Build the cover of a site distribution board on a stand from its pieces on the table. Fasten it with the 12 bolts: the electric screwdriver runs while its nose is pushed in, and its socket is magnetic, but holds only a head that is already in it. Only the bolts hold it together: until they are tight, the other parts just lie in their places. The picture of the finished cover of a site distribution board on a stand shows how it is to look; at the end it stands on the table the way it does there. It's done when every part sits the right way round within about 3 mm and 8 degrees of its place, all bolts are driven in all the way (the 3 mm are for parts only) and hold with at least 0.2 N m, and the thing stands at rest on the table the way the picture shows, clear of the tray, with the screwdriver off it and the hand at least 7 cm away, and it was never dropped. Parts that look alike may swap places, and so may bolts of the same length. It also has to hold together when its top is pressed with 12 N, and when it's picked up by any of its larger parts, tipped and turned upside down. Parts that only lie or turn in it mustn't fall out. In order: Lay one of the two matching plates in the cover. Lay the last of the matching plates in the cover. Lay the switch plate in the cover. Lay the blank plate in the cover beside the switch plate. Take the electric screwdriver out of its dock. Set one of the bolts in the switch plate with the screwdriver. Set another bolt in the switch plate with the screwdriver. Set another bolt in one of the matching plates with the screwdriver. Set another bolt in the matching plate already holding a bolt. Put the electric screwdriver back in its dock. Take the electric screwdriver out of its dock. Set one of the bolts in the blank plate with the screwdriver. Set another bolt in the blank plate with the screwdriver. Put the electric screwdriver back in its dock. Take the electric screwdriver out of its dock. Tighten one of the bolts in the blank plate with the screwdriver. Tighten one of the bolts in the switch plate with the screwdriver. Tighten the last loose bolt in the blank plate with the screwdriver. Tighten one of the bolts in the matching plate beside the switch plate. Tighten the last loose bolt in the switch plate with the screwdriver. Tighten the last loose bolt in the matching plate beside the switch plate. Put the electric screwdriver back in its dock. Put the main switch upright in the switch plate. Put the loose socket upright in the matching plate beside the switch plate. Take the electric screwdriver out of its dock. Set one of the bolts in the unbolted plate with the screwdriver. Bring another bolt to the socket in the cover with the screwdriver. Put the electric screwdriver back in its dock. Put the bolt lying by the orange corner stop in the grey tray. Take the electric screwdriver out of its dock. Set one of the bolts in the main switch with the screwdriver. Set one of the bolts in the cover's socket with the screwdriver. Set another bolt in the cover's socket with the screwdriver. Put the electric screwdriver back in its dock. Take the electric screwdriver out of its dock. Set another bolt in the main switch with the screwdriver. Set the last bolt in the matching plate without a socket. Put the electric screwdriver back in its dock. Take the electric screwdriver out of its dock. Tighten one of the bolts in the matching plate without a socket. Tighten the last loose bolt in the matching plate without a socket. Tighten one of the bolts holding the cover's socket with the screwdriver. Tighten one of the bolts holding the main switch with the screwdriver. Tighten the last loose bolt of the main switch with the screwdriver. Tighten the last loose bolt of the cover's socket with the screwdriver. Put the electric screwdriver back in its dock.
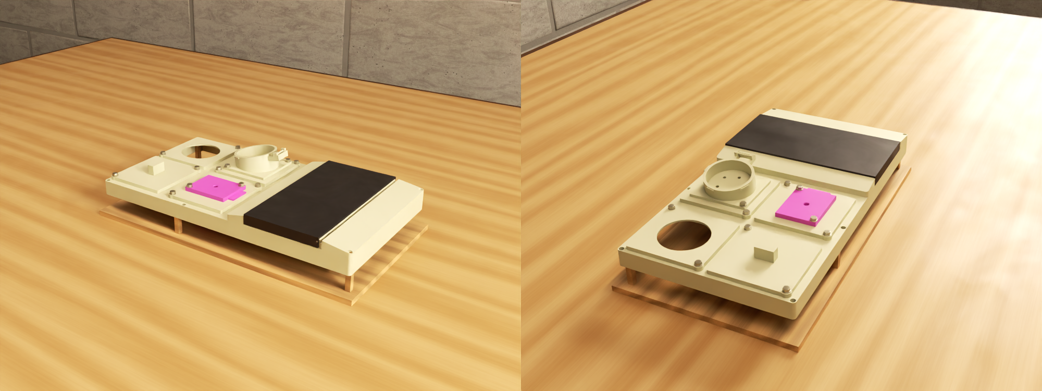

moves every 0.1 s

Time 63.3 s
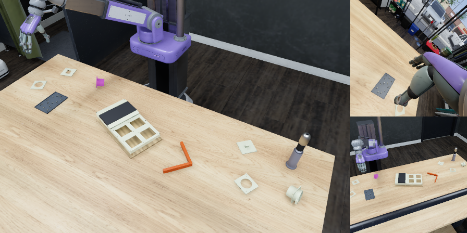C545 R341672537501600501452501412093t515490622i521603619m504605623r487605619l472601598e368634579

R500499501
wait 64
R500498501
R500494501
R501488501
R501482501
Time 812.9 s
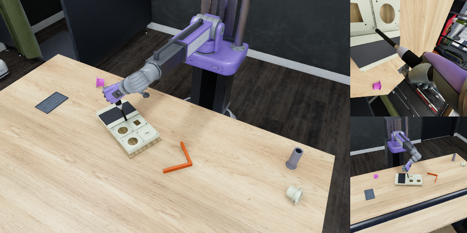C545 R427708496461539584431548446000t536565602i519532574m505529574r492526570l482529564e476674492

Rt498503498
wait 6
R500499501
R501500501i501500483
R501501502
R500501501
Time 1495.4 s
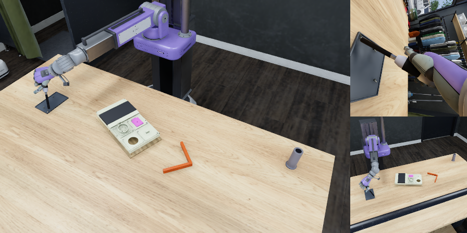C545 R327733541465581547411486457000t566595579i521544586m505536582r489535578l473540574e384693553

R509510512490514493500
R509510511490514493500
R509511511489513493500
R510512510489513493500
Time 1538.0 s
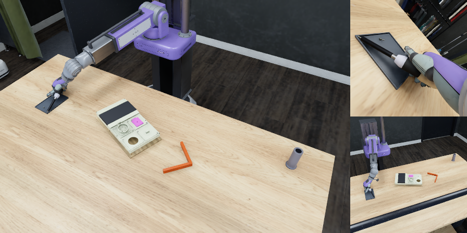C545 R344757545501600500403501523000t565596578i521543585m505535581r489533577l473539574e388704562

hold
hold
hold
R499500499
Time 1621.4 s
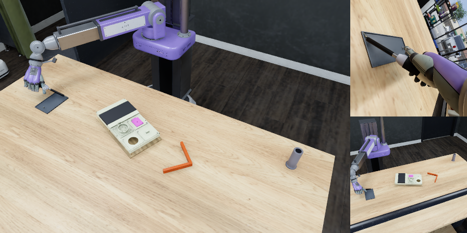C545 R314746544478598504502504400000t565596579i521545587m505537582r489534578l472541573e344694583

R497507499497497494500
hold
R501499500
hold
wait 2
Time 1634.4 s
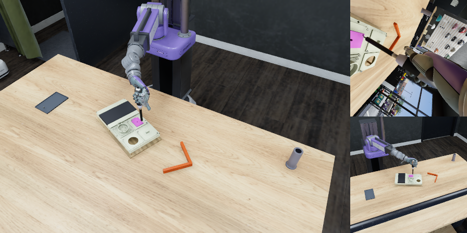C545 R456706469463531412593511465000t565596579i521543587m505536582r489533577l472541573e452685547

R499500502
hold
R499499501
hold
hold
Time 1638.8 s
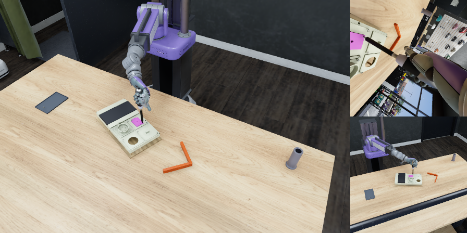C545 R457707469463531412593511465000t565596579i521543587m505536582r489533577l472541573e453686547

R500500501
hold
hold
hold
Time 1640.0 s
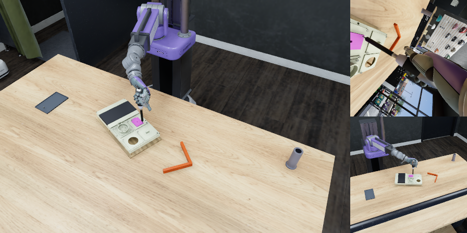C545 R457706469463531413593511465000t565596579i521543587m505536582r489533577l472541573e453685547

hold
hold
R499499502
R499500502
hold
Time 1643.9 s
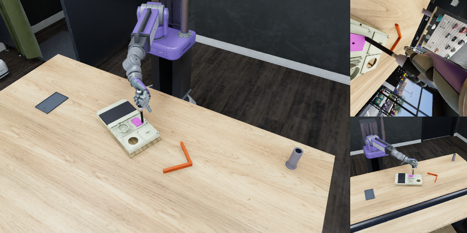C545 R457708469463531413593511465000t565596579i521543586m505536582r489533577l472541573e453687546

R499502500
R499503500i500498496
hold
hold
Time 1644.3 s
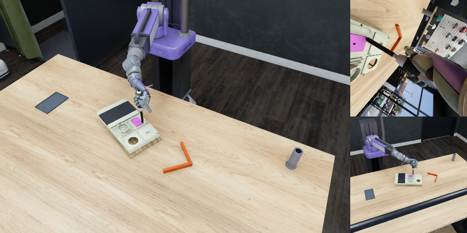C545 R457709468463532413593511465000t565596579i521543586m505536582r489533577l472541573e453687546

hold
Ri500498495
hold
hold
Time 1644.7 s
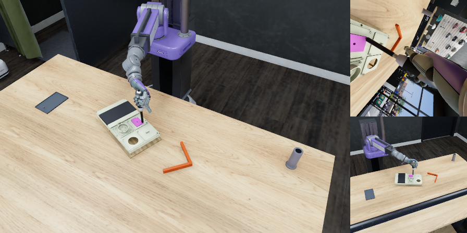C545 R457709468463532413593511465000t565596579i521543586m505536582r489533577l472541573e453687546

hold
hold
hold
hold
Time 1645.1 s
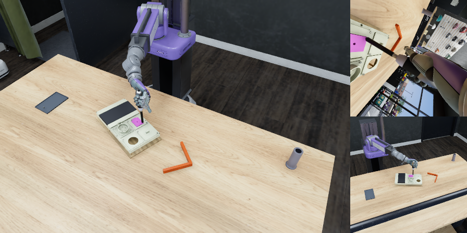C545 R457709468463532413593511465000t565596579i521543586m505536582r489533577l472541573e453687546

hold
hold
hold
hold
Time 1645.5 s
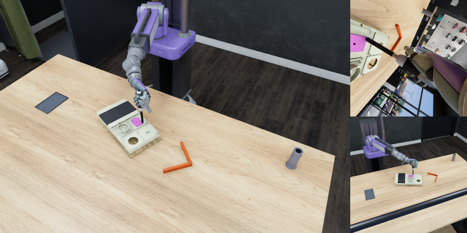C545 R457709468463532413593511465000t565596579i521543586m505536582r489533577l472541573e453687546

hold
hold
R499501501
hold
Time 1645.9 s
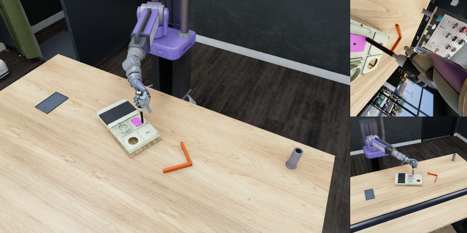C545 R457709468463532413593511465000t565596579i521543586m505536582r489533577l472541573e453687546

hold
hold
hold
hold
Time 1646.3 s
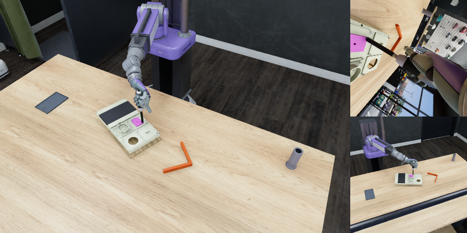C545 R457709468463532413593511465000t565596579i521543586m505536582r489533577l472541573e453687546

hold
hold
hold
hold
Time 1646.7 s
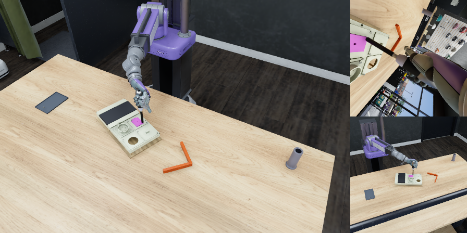C545 R457709468463532413593511465000t565596579i521543586m505536582r489533577l472541573e453688546

R499500501
R499498502
hold
hold
hold
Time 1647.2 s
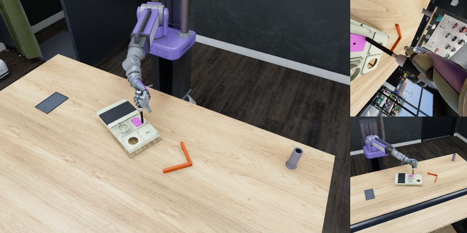C545 R457709469463532413593511465000t565596579i521543586m505536582r489533577l472541573e453687546

hold
R500499501
hold
R500500502
hold
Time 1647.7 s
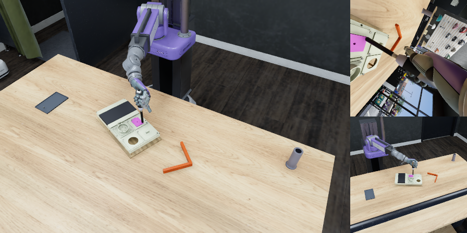C545 R457709469463531413593511465000t565596579i521543586m505536582r489533577l472541573e453687546

R500499502
R498498502500500499500
R494498504498500495500
R489499505497500491500
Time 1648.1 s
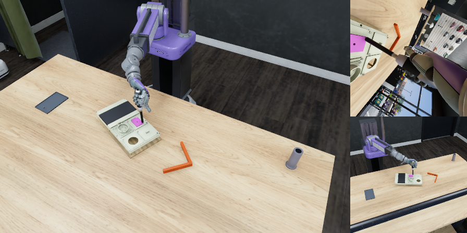C545 R456709469464531412593506464000t565596579i521543586m505536582r489533577l472541573e452688547

R486500505497500489500
R488500504497500490500
R493500503498500494500
hold
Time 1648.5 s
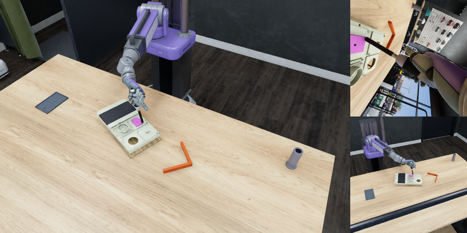C545 R452709471468532411593494464000t565596579i521543586m505536582r489533577l472541573e446691549

hold
hold
R498499502500500499500
R492500504498500494500
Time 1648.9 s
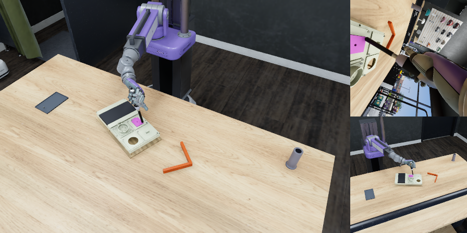C545 R452709471468532411593492464000t565596579i521543586m505536582r489533577l472541573e446691549

R486502506496500488500
R483503507495500485500
R485503506496500486500
R490501504497500492500
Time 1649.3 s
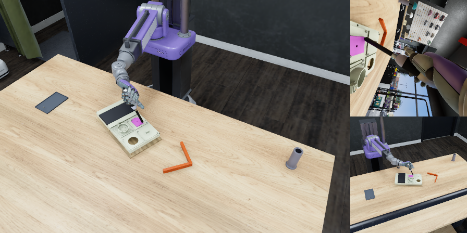C545 R446711473474531409590473465000t566595579i521543586m505536582r489533577l472541573e439697552

hold
R499497502
R499496501
hold
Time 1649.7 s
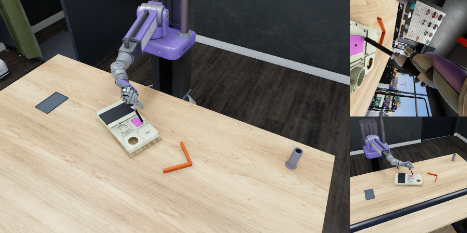C545 R445710473474531408590472466000t566595579i521543586m505536582r489533577l472541573e438698552

R500498501
R500498502
hold
hold
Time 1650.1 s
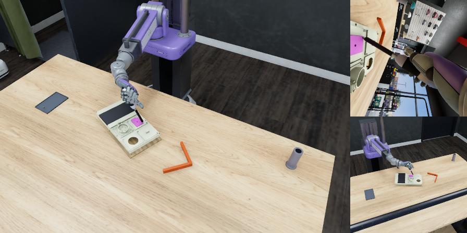C545 R445710473474531408590472466000t566595579i521543586m505536582r489533577l472541573e438698552

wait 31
R499497501
R498494501
R499491501501500501500
R500489501502500503500
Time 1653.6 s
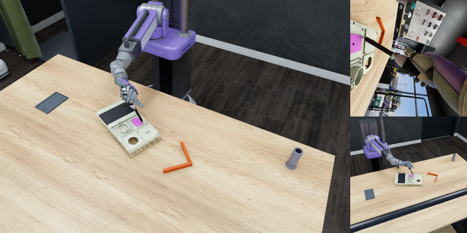C545 R445709473474531408590473465000t566595579i521543586m505536582r489533577l472541573e438696552

R503487501503500506500
R506485500503500510500
R510486499504500513500
R512488498505500515500
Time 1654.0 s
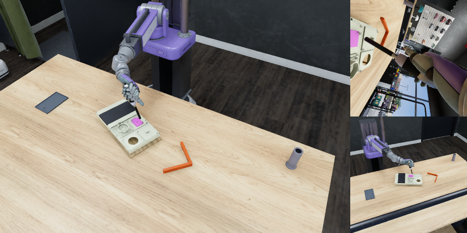C545 R447704472470531410593487465000t566595579i521543586m505536582r489533577l472541573e442689551

R507489497506500514500
R498490497505501512500
R486491498504503510500
R475494500503504507500
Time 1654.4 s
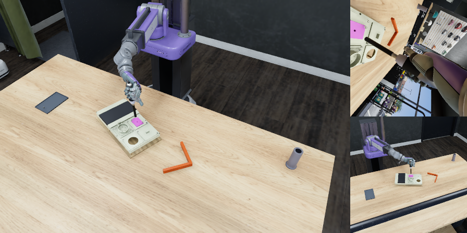C545 R447700471462531413592507463000t566595579i521543586m505536582r489533577l472541573e445681548

R462495501502505504500
R453496502501506501500
R447498504501507500500
R446500507501507500500
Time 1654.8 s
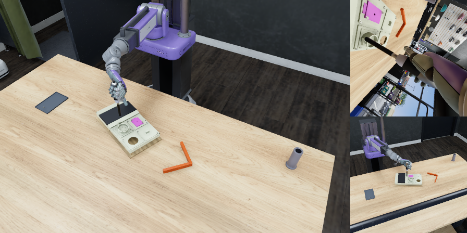C545 R428699471454531417589511456000t566595579i521543586m505536582r489533577l472541573e433679548

R446502509501507500500
R447503510500506500500
R446502511500507500500
R446501512500507500500
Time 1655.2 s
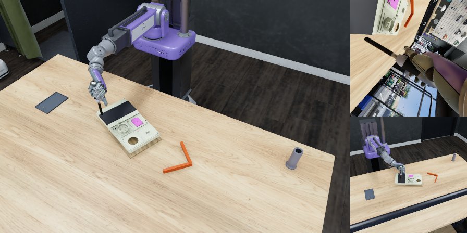C545 R404701475447531421584511448000t566595579i521543586m505536582r489533577l472541573e418681551

R447501514501507500500
R449501516501507500500
R451502518500507500500
R453502520500506500500
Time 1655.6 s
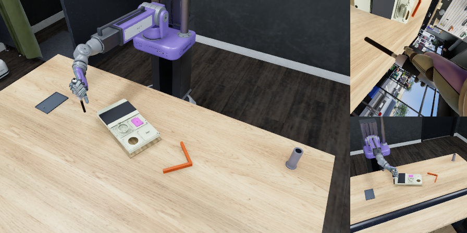C545 R382702481440531427579512440000t566595579i521543586m505536582r489533577l472541573e403682555

R454503520500506500500
R453503520500506500500
R453504521500506500500
R454506523500506500500
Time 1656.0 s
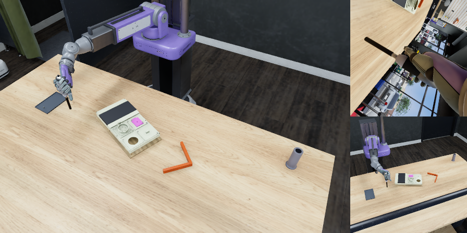C545 R362704489434531431574511434000t566595579i521543586m505536582r489533577l472541573e389683561

R455508524500507500500
R455508525501507500500
R455509527501506500500
R457510527500506500500
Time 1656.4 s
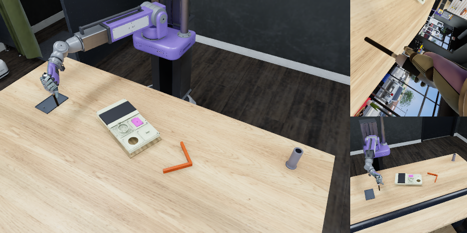C545 R342708500428531437568511428000t566595579i521543586m505536582r489533577l472541573e376687568

R462511525500505500500
R467511521500504500500
R473512516500503500500
R481512511
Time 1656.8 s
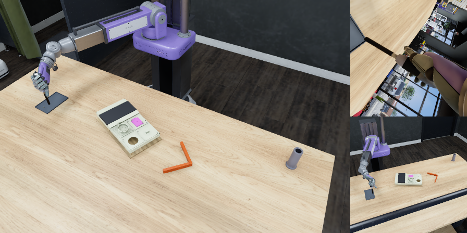C545 R327714509425530441564511424000t566595579i521543586m505536582r489533577l472541573e366692575

R490509506
R495505504
R499502502
R501500501501501499500
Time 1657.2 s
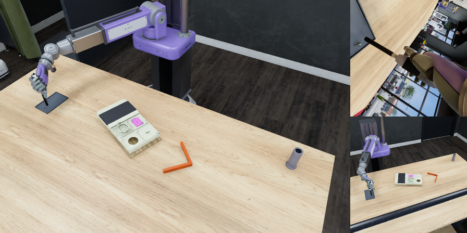C545 R324717510425530442564511424000t566595579i521543586m505536582r489533577l472541573e363695576

hold
hold
R500498501500500500500
hold
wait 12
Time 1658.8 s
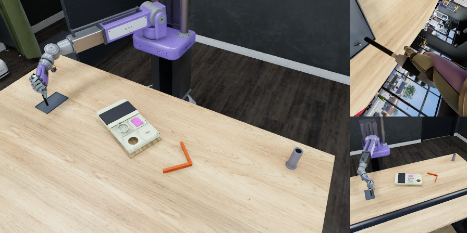C545 R324717510424531442563511423000t566595579i521543586m505536582r489533577l472541573e364694575

R500499502500502500500
R499499503500505500500
R497499504500509499500
R495500505500513499500
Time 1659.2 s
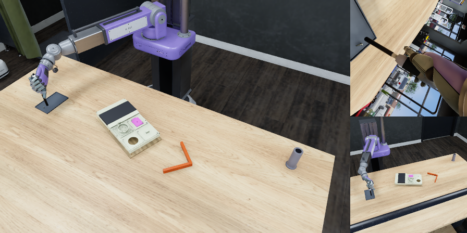C545 R323718512419531450555511417000t566595579i521543586m505536582r489533577l472541573e366695575

R495500505500516500500
R495500505500517500500
R495500505500518500500
R495501505500518500500
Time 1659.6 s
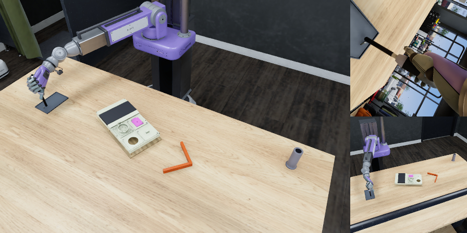C545 R319719514409531471533511406000t566595579i521543586m505536582r489533577l472541573e372695572

R496500505499517500500
R495500505499517500500
R495499505500516500500
R495499504500516500500
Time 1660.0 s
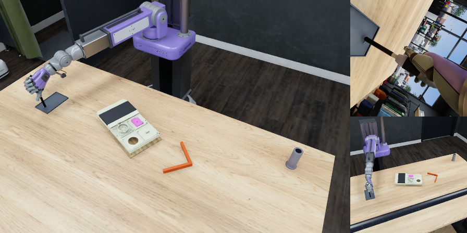C545 R317720517405531494510511401000t566595579i521543586m505536581r489533577l472541573e377696566

R496498504499513500500
R497498503499509500500
R499499502500505500500
R500500501
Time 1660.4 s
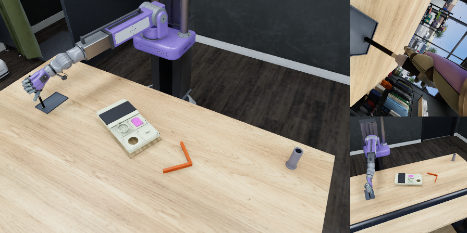C545 R315720518405531505498510401000t566595579i521543586m505536581r489533577l472541573e379697562

R500500501
R500500501
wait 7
R501499501
hold
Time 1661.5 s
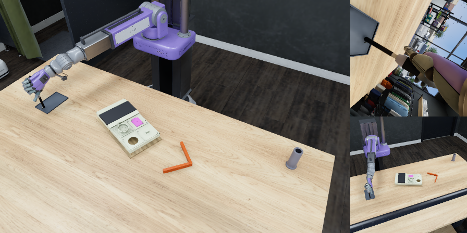C545 R315721518405530505498510401000t566595579i521543586m505536581r489533577l472541573e379697562

R500499500
R500499500
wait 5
R501499501
hold
hold
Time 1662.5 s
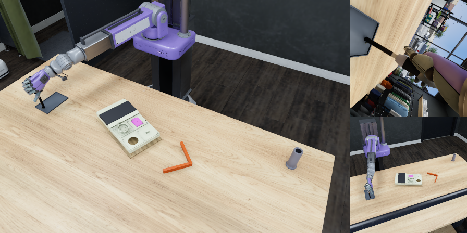C545 R315721518405530505498510401000t566595579i521543586m505536581r489533577l472541573e379698562

R500499501
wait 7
R501499502
hold
R500498501
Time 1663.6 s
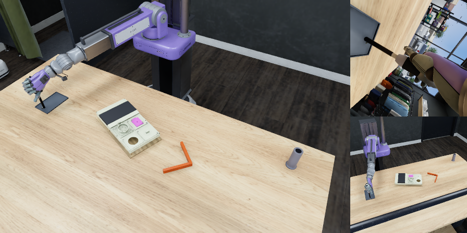C545 R315721518405530505498510401000t566595579i521543586m505536581r489533577l472541573e379698562

R500496500
R500493500
R501492501
R501493501
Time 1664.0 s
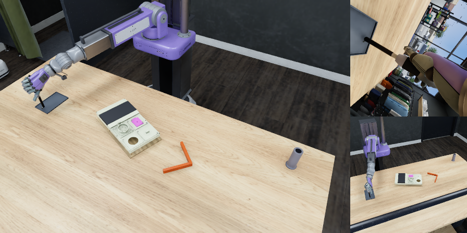C545 R315719518405530505498510401000t566595579i521543586m505536581r489533577l472541573e379697562

hold
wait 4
R501498502
R503498504
R505499506
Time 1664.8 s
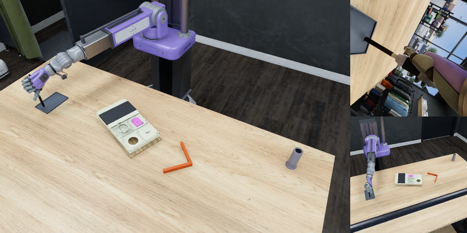C545 R316719518405530505498510401000t566595579i521543586m505536581r489533577l472541573e380696562

R506502507
R505504507
R504504505
R502503503
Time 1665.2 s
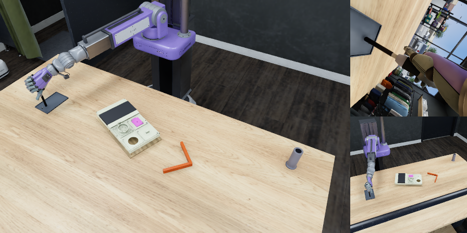C545 R318720521405530505498510401000t566595579i521543586m505536581r489533577l472541573e382697565

hold
hold
R501499501
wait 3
R500499501
hold
hold
R501499501
hold
hold
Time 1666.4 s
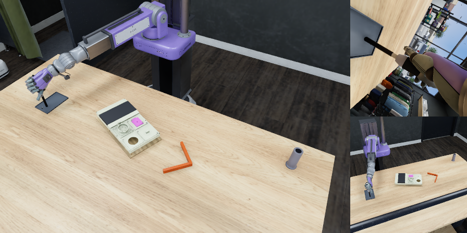C545 R318721521405530505498510401000t566595579i521543586m505535581r489533577l472541573e382698565

R500499501
hold
hold
R501500501
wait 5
R500497501
R500494501500501500500
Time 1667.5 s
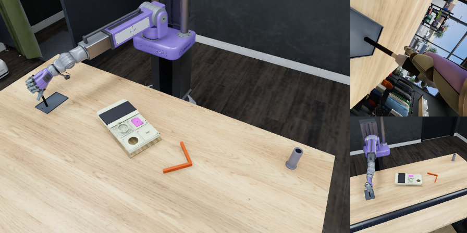C545 R318721521405531505498510401000t566595579i521543586m505535581r489533577l472541573e382698565

R500491501500505500500
R500489500500509500500
R500491501500513500500
R501494501500516500500
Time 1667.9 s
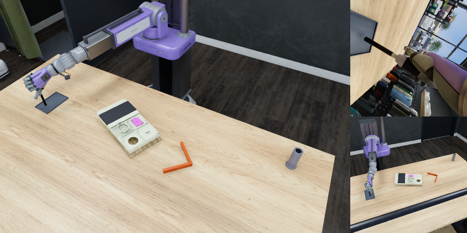C545 R318718522407530519483511402000t566595579i521543586m505535581r489533577l472541573e384695560

R501496502500518500500
R501497501500519500500
R500497502500519500500
R500497502500519500500
